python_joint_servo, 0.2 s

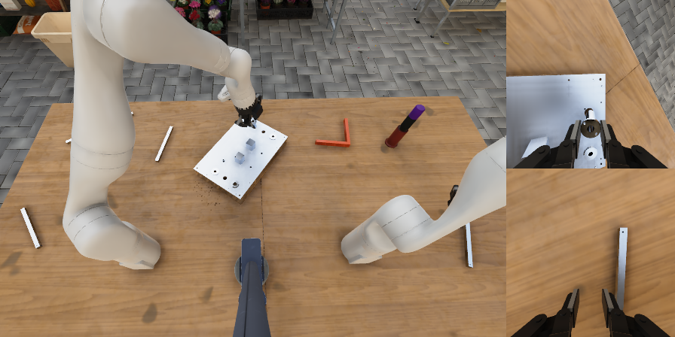R joints -65 31 9 121 -9 28 59, 178 -675 59, 0 0 -100, -36 -93 0, 32. L joints 45 36 11 99 -14 29 -78, 506 -12 108, 23 -17 -96, 76 -58 29, 27. Camera -94 -2 808, 49 -1 -87, -2 -100 0
right.servo_j([-1.132, 0.543, 0.151, 2.119, -0.163, 0.487, 1.036])
right.gripper.move(0.032)
left.servo_j([0.785, 0.635, 0.199, 1.726, -0.245, 0.506, -1.365])
left.gripper.move(0.027)

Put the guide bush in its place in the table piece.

left.servo_j([0.769, 0.641, 0.186, 1.722, -0.248, 0.510, -1.349])
left.gripper.move(0.000)
